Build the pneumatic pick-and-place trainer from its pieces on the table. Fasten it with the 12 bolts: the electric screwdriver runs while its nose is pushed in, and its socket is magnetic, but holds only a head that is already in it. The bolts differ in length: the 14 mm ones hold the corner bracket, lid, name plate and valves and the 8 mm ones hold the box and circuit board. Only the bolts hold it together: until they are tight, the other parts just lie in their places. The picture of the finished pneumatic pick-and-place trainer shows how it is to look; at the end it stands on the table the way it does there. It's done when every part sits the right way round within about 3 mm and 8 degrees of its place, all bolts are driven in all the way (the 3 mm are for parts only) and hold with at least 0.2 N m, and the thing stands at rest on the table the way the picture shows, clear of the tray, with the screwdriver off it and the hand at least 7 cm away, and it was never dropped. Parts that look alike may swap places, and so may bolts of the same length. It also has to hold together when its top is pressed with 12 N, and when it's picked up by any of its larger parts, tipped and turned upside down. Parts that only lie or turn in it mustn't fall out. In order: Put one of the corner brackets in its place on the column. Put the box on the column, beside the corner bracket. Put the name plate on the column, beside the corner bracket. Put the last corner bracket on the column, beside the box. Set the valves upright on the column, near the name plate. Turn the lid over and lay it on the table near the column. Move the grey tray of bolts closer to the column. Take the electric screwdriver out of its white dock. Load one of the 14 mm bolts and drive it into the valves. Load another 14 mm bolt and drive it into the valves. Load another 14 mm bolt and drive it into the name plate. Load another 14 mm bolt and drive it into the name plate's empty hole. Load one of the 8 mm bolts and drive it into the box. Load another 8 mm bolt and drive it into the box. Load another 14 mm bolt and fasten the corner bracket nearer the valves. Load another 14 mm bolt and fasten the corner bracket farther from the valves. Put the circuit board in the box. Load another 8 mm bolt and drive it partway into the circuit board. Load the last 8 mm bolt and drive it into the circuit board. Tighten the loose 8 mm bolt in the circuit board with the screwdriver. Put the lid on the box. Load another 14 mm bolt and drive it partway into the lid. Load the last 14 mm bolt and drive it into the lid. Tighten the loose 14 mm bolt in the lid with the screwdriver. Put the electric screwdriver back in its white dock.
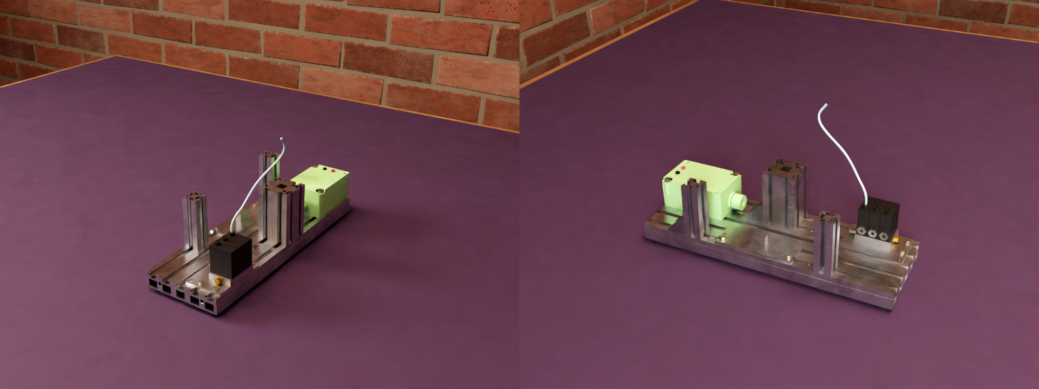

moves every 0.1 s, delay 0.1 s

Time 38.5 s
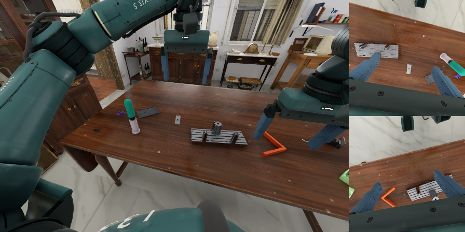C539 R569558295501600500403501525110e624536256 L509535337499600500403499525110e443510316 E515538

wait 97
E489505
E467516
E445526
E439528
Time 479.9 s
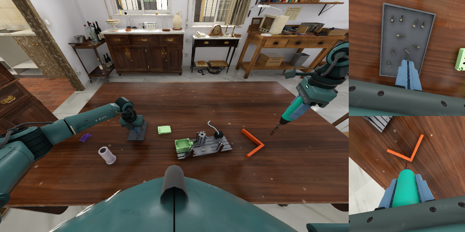C546 R612579330499600499541502591037e631539259 L448637351507599510599494492002e399569288 E500545

R452499516500507500500 L554492514525522480500
R452499517500507500500 L558492514527524478500e499514490
R453498517500507500500 L559491513528525478500
R458498514500506500500 L553492511525522480500
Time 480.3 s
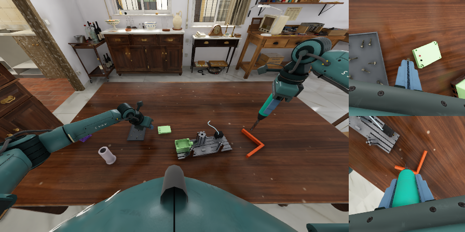C546 R590579338500600498552502586037e622541275 L473632357545582537584476451002e399575283 E500545

R463499512501505500500 L545492509522519483500
R466499512501505500500e484498521 L541492507520518484500e516514501
R468499512500505500500 L538493507518516486500
R471499511500504501500 L535494507517514487500e531533492
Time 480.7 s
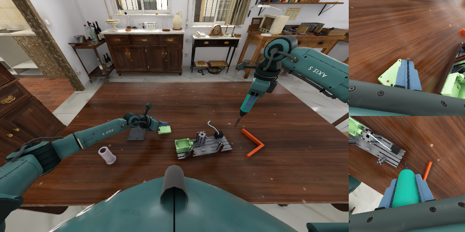C546 R576580343500600499558501582037e617541282 L490630360570558541563477426002e403580283 E500545

R470500510500504501500 L536494505517515487500e543542486
R464499512500505500500 L537493504519517486500e555539489
R457498514500507499500 L539492505520517485500
R453498516501507500500 L532494503517514487500
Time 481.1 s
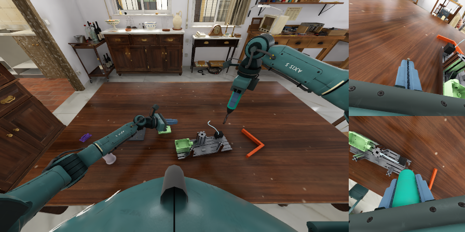C546 R560579348499600498564502577037e605541293 L507626363590529533538489408002e427596280 E500545

R452499516501507500500 L523494502513509492500
R452499516500507500500 L511497501507505497500
R452499515500507500500 L504499500502502499500
R452499516501507500500
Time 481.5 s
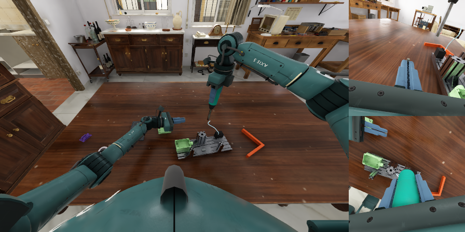C546 R540579355499600498572502569037e588540303 L515625364596515525526500403002e437596283 E500545

R454499516501507500500
R459501515501506500500
R466504513501505500500
R477508509500504500500
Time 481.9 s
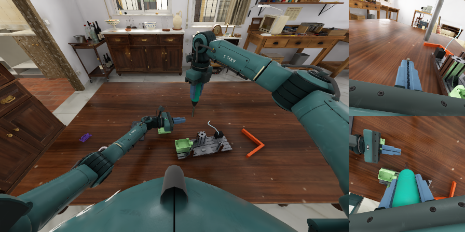C546 R523580361499600499578501563037e575539308 L516625364596515525526499403002e437596283 E500545

R486510505500502501500
R494510502
R499507500
hold
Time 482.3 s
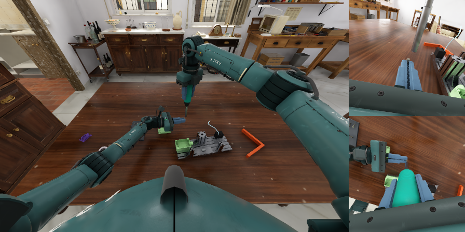C546 R517585363499600499580502560037e567540309 L515625364596515525526499403002e437596283 E500545

hold
R500499500
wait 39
R499500501
R499501502
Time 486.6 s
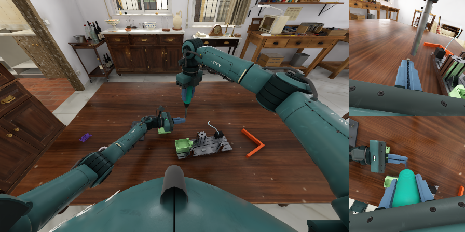C546 R517585363499600499580501560037e568540309 L515625364596515525526499403002e437596283 E500545

R499502502
R499503502 L499499500
R499503502
R499502501
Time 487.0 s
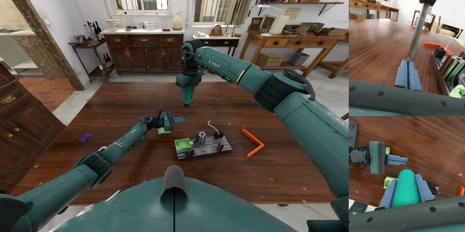C546 R516587364499600499580501560037e566541309 L515625364596515525526499403002e436596283 E500545

R499501500
R500501500
hold
hold
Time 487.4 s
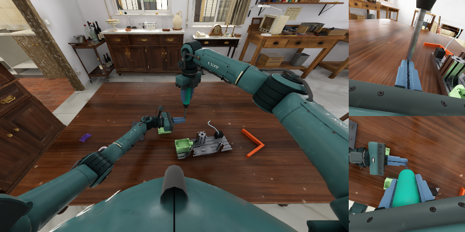C546 R516588364499600499580501560037e566541309 L515625364596515525526499403002e436596283 E500545

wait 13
R499499499
R499500499
R499500499500499500500
R500500500500496500500
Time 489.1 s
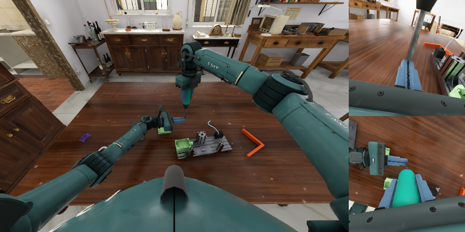C546 R516588364499600499580501560037e566542309 L515625364596515525526499403002e436596283 E500545

R500500500500493500500
R500499500500491500500
R500499499500489500500
R500499500500489500500
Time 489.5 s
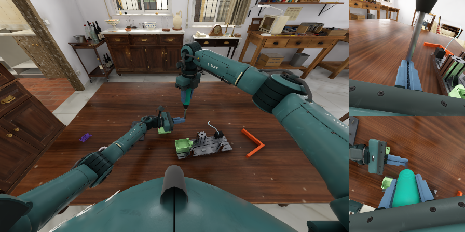C546 R516589364499600499573501568037e566542309 L515625364596515525526499403002e436596283 E500545

R501499500500488500500
R501499500500489500500
R500499500500489499500
R500499500500489499500
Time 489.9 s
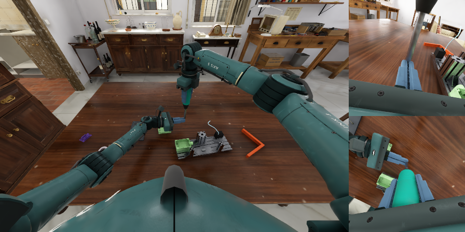C546 R516589364499600499560501580037e566541309 L515625364596515525526499403001e436596283 E500545

R500499500500488499500
R501499500500488500500
R501499500500489500500
R500499500500489499500
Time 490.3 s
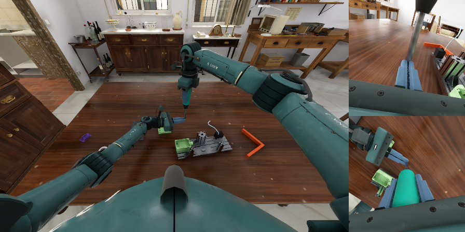C546 R516589365499600499546502589037e566541309 L515625364596515525526499403002e436596283 E500545

R500499500500489499500
R500499500500489499500
R501499500500488500500
R500499499500488500500
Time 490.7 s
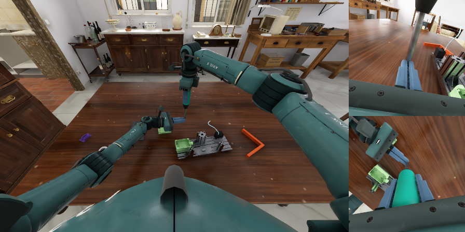C546 R516589365500600499533501594037e565541309 L515625364596515525526499403001e436596283 E500545

R500499499500489500500
R500499499500489499500
R500499500500489499500
R500499500500488499500
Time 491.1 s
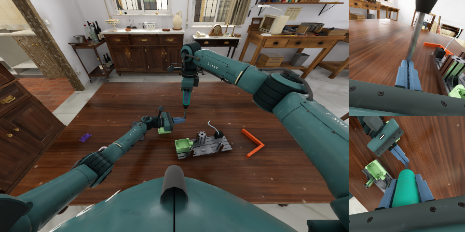C546 R516589364500600499514501599037e566541309 L515625364596515525526499403002e436596283 E500545

R500498500500489500500
R500498500500489500500
R500499500500488500500
R500499500500488499500
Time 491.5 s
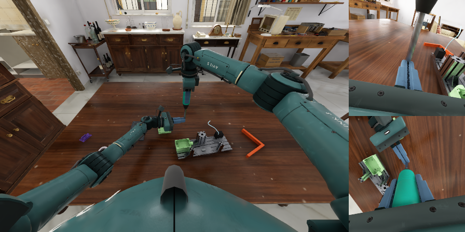C546 R515589365500600499500501600037e566541309 L515625364596515525526499403002e436596283 E500545

R500499500500489499500
R501499500500490500500
R501499500500491500500
R500499499500494500500
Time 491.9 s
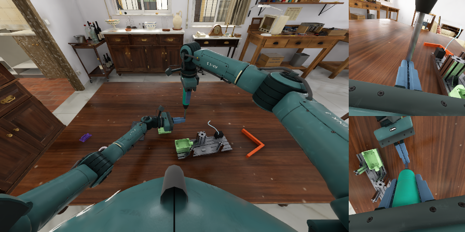C546 R516589365500600499482501598037e566540309 L515625364596515525526499403001e436596283 E500545

R500499499500497499500
hold
R500500500
hold
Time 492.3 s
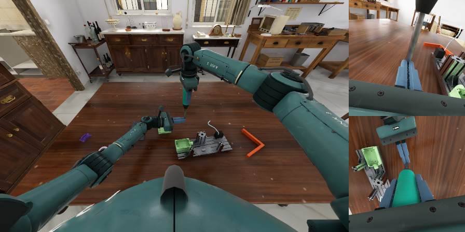C546 R515589364500600499477501597037e565540309 L515625364596515525525499403002e436596283 E500545

hold
hold
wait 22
L500500500500500500514
L500500500500500500512
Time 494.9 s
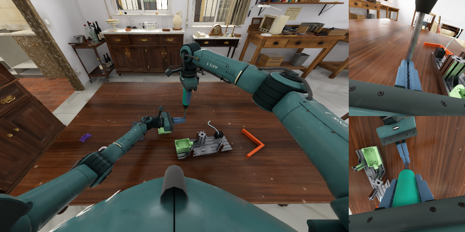C546 R515589365501600499478501597037e565540309 L515625364596515525526499403002e436596283 E500545

hold
R500499500
L500500499
L498500499
L494499498
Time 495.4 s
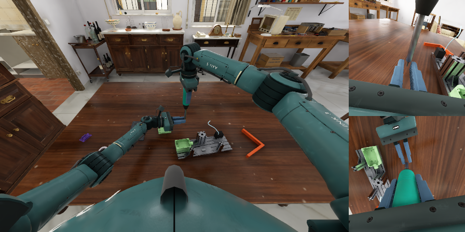C546 R516589365501600499478502597037e565541309 L515625364596515525526499403014e436596283 E500545

R500497500 L488498497500499500500
R500496499 L482498496499498499500
R502496499 L476498497494493499500
R505496498500501500500 L472497500489487499503
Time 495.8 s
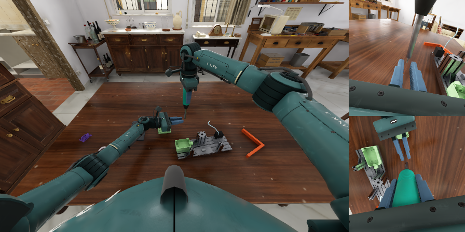C546 R516589364501600499478502597037e566540309 L509624363595515527528498404014e429598279 E500545

R513496494500503501500 L469497503483480498500
R522496490500504501500 L467497506478474497495
R523497491500503500500 L474497505481478497500e461487493
R517497493500503500500 L483497503488486497500e471482503
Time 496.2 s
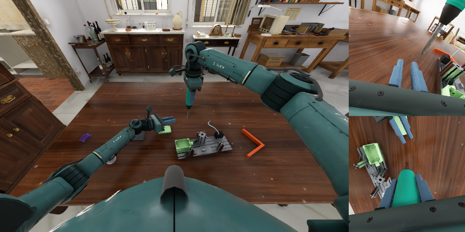C546 R522588362500600499482501598037e575541307 L496623365583523550555474421011e413596272 E500545

R512497495 L488499502492490498500
R512498495500502500500 L489500501493492499500
R512498495500502500500 L491498501493493499500
R512498495500502500500 L490498502493492499500
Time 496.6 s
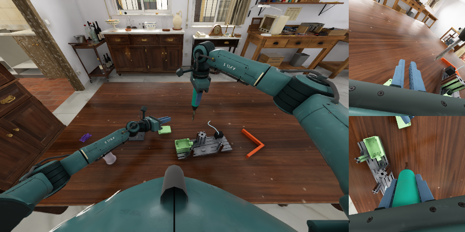C546 R528587360500600499485501599037e581541306 L491623365576527558565463433011e405589275 E500545

R513497496500502500500 L492498501493492499500
R513497495499502500500 L490498501493492499500e485447531
R517497493499503500500 L485498502491490498500
R520497491500504500500 L480500502488487499500
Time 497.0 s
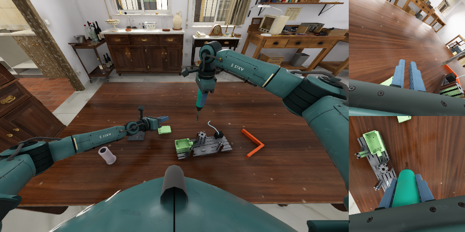C546 R533587358500600499488501599037e586541304 L487622366570532564571455445011e398569286 E500545

R522496491501504500500 L479500502487486499500
R522496491500504500500 L479500502487485499503
R528496489500505500500 L476500502483482498500
R539495485500507500500 L468498502478476498500
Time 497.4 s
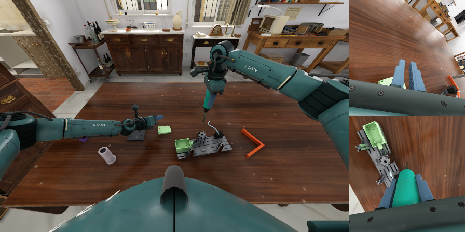C546 R543586354500600499494501600037e596541299 L479621367556543571579446471014e398552293 E500545

R547494482500508500500 L462498502474471498495
R548495481500508500500 L461499501473468497500
R539499484499506500500 L465500500474470497500
R527505489499504500500 L472502499477475498500
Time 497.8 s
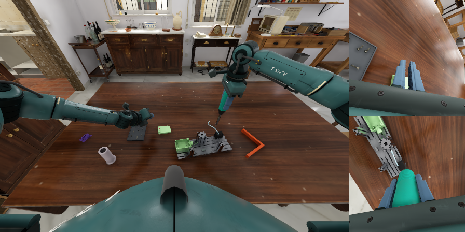C546 R559584348500600500504500600037e608541291 L465621367532564570579441518008e401535297 E500545

R517508493500503500500 L477502500481478498500e526467508
R512511495 L479503499482479498500e517481505
R507513497500501500500 L481503498482479498500e510492503
R503515499 L483504497482479497500e502503501
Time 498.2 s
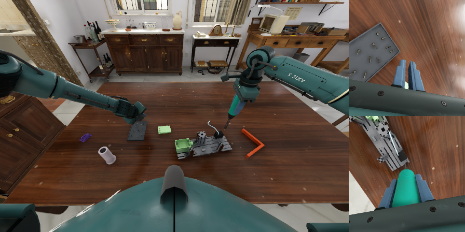C546 R568588344500600500509501600037e614543285 L454621367513582556563450559008e410522300 E500545

R502517499 L484508496480476497500e493519500
R501514499 L483511495476472496500e490534501
R500511499 L485514494474471496500e495543503
R500508500 L488518493475472496500e506542506
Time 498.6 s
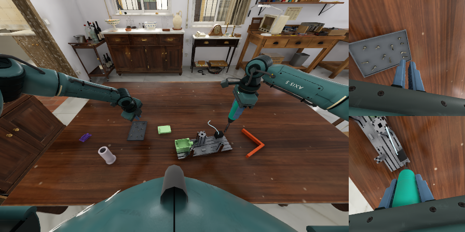C546 R569594343499600499509501600037e615545284 L447623366501595532536469588008e409527300 E500545

Re500499500 L493519494480477497500
R500500500 L497520495486484499500e517524507
L499515498493491499500
L499514498
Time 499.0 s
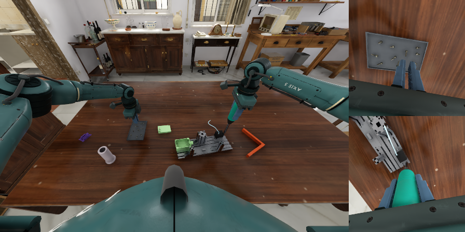C546 R569596344499600500509501600037e615546284 L443631364499600501501499600008e414543303 E500545

L500506501
hold
hold
hold
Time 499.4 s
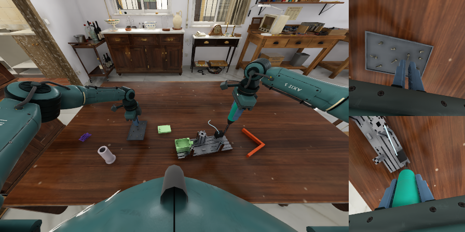C546 R569596343500600499509501600037e615545284 L443634363500600500500500600008e415544303 E500545

hold
hold
hold
hold
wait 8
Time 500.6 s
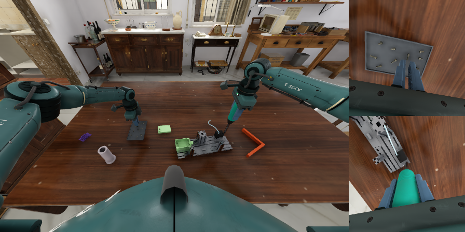C546 R569596343500600499509501600037e615545284 L443634363500600501500499600008e415544303 E500545

hold
hold
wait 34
R499500500
R499502500
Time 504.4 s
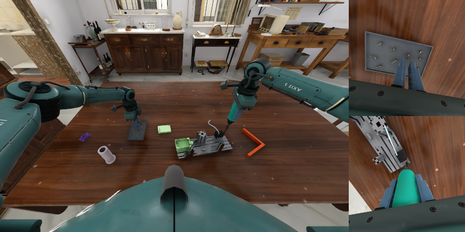C546 R569596343500600499509501600037e615545284 L443634363500600501500499600008e415544303 E500545

R499503500
R500503500
R500502500
R500501500
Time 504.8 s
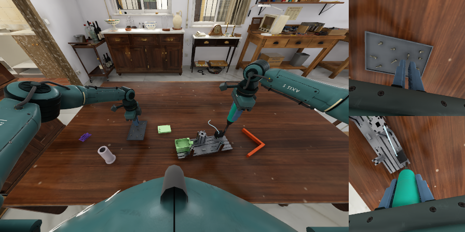C546 R569597344499600499509501600037e615546284 L443634363500600501500499600008e415544303 E500545

R500500500
R500500500
hold
R500500500
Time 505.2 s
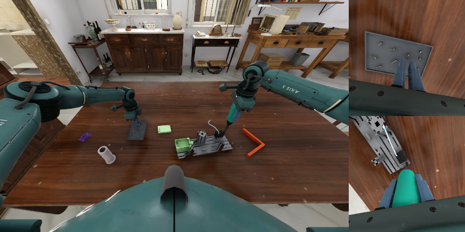C546 R569598344500600499509501600037e615546284 L443634363500600501500499600008e415544303 E500545

hold
R500500500
R500500500
hold
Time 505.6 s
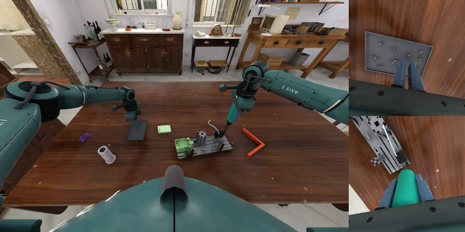C546 R569598344500600499509501600037e615546284 L443634363500600501500499600008e415544303 E500545

R500500499
R499501499
R499502500
R500502500
